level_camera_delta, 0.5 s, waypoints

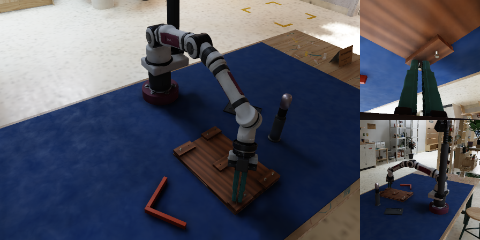R 176 700 464, -8 88 -47, 97 -4 -25, 6. Camera 741, 0 65 76, 100 -1 0

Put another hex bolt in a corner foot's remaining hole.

R500500500500500500515
